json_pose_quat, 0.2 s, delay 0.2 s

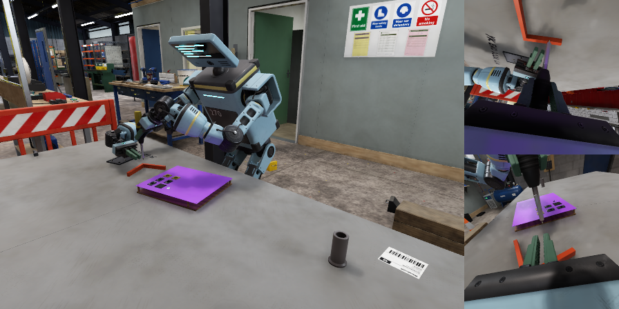R 616 -59 77, -13 96 -26, 99 14 2, 9. L 615 1 191, 25 -67 -70, 93 36 0, 30. Base. Camera 1184 1174 523, -66 -68 -32, -71 70 0
{"right": {"position": [0.616, -0.059, 0.077], "rotation": [0.455, -0.516, -0.604, -0.403], "gripper": 0.009}, "left": {"position": [0.615, 0.001, 0.191], "rotation": [0.318, 0.523, 0.760, -0.219], "gripper": 0.030}, "base": [0.000, 0.000, 0.000]}

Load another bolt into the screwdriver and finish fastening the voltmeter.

{"right": {"position": [0.609, -0.107, 0.079], "rotation": [0.410, -0.424, -0.722, -0.362], "gripper": 0.010}, "left": {"position": [0.626, 0.080, 0.186], "rotation": [0.338, 0.461, 0.797, -0.194], "gripper": 0.000}}
